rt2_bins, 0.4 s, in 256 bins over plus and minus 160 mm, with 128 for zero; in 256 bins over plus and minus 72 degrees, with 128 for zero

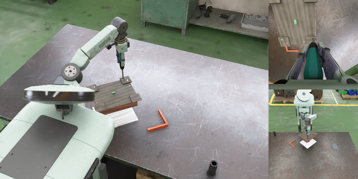R 797 66 335, 1 -1 -100, 74 67 0, 27. Base. Camera -470 -560 1448, 67 29 -69, 39 -92 -1

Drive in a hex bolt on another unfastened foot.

0 100 99 133 128 128 112 254 128 128 128
